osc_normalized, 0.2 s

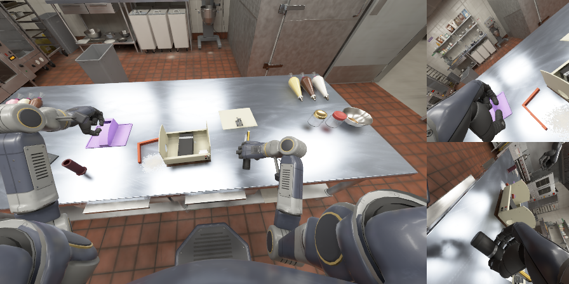R 444 -192 81, 39 -8 -92, 19 98 0, 29, tips 15 23 124, 22 68 125, 4 68 125, -13 66 122, -27 64 109. L 504 397 263, 14 0 -99, -99 0 -14, 3, tips 18 -34 106, 18 -60 108, 6 -44 74, -10 -40 66, -21 -39 60. Base. Camera 107 -5 673, 59 -4 -80, -7 -100 0

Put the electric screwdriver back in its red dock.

[0.002, -0.001, -0.050, 0.000, 0.000, 0.000, 0.69, 0.000, 0.000, 0.000, 0.000, 0.000, 0.000, 0.000, 0.000, 0.000, 0.000, 0.000, 0.000, 0.000, 0.000, 0.000, 0.000, 0.000, 0.000, 0.000, 0.000, 0.000, 0.93, 0.000, 0.000, 0.000, 0.000, 0.000, 0.000, 0.000, 0.000, 0.000, 0.000, 0.000, 0.000, 0.000, 0.000, 0.000, 0.000, 0.000, 0.000]
